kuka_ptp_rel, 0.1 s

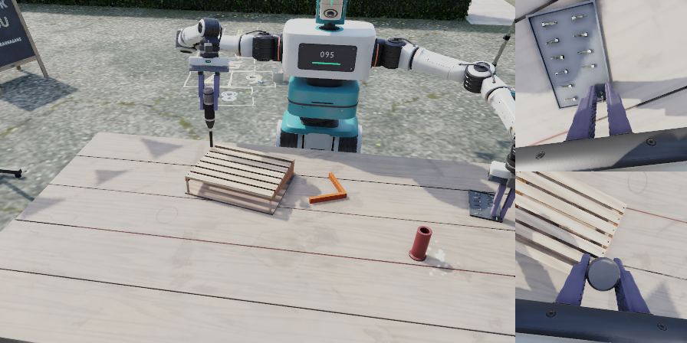R joints 100 97 -71 132 -83 95 -149, 348 -390 250, 34 2 -94, 8 -100 1, 36. L joints 89 61 -109 50 -77 74 152, 498 580 24, 0 0 -100, 27 96 0, 15. Torso joints 308. Base. Camera 1634 -20 875, -82 -13 -56, -15 99 0

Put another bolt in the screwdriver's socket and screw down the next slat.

R: GRIP(20.3)
L: PTP_REL {A1 -0.08, A2 0.15, A3 -0.02, A4 0.34, A5 -0.05, A6 -0.18, A7 0.17}
L: GRIP(12.0)
